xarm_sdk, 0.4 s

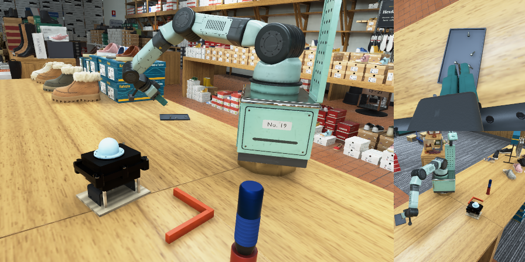R 475 -374 91, -47 -58 -66, -63 75 -21, 6. Camera 81 870 389, 17 -93 -32, -98 -19 4
arm.set_servo_cartesian([475.4, -373.9, 90.7, -162.1, -45.8, -152.9])
arm.set_gripper_position(57)

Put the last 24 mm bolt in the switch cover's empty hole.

arm.set_servo_cartesian([520.4, -295.7, 122.6, -150.1, -38.5, -161.8])
arm.set_gripper_position(54)
